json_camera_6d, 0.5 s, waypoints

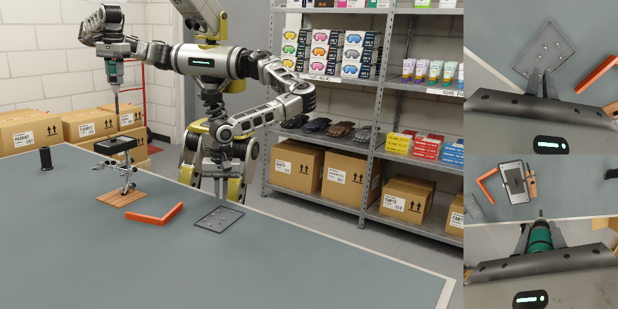R -392 -251 1335, -3 95 32, -88 -18 44, 34. L -33 131 1211, -2 94 33, -100 -3 3, 10. Base. Camera 595, 2 -94 -33
{"right": {"position": [-0.392, -0.251, 1.335], "rotation": [-0.475, 0.272, -0.837, -0.880, -0.176, 0.442], "gripper": 0.034}, "left": {"position": [-0.033, 0.131, 1.211], "rotation": [-0.034, 0.328, -0.944, -0.999, -0.029, 0.026], "gripper": 0.010}, "base": [0.000, 0.000, 0.000]}

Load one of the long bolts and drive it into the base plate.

{"right": {"position": [-0.392, -0.252, 1.335], "rotation": [-0.475, 0.272, -0.837, -0.880, -0.176, 0.442], "gripper": 0.000}, "left": {"position": [-0.023, 0.156, 1.216], "rotation": [-0.520, 0.272, -0.810, -0.854, -0.186, 0.486], "gripper": 0.010}, "base": [0.000, 0.000, 0.000]}
